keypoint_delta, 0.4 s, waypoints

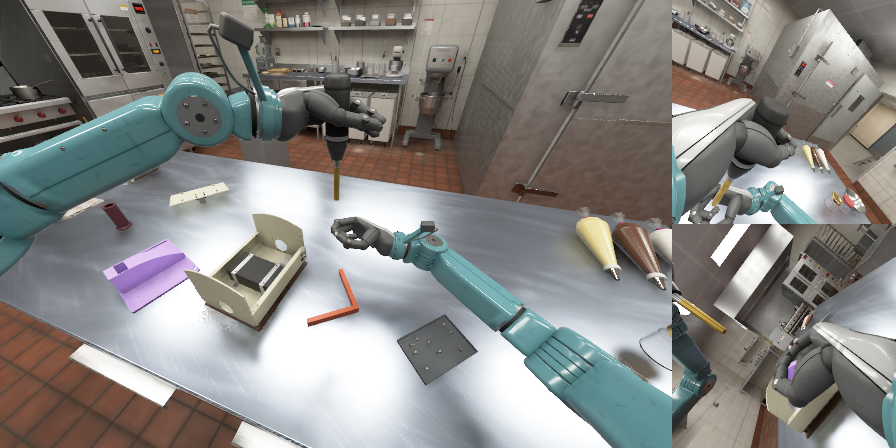R -5 324 351, -85 -17 -51, -51 -2 86, 0, tips 19 41 106, 19 53 107, 6 44 65. L 55 91 340, 94 25 -23, -25 4 -97, 0, tips 15 -43 122, 21 -48 125, 5 -42 122. Base. Head -3 39. Camera 535, 0 63 78, 100 0 0

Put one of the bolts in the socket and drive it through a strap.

R500500500502500496498500504t501503498i501497499m500500500 L502523507494500484497500483t512469483i496535476m500507495 E499500
